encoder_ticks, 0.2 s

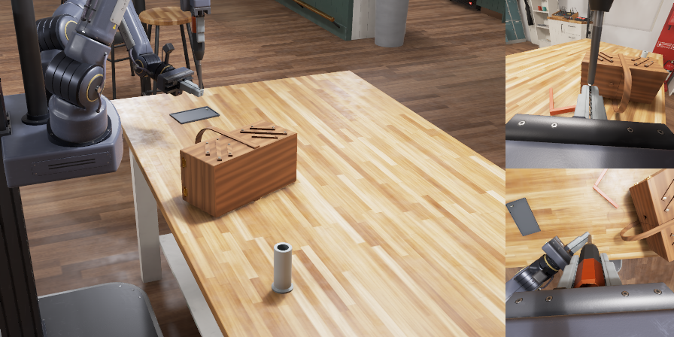R joints -43 42 -1 75 -14 77 46, 441 80 1123, 1 0 -100, 0 -100 0, 32. L joints 45 56 24 123 89 44 -7, 436 90 952, 49 -85 -17, -87 -50 0, 2. Torso joints 580. Base. Camera -83 -1859 1673, 30 85 -44, 94 -34 -1
1563,2531,2032,2898,1883,2919,2574,32,2564,2683,2318,3451,3062,2549,1967,2,580,0,0,2048

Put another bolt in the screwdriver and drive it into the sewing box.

1563,2530,2032,2899,1882,2917,2575,1,2564,2683,2319,3451,3061,2551,1968,0,580,0,0,2048
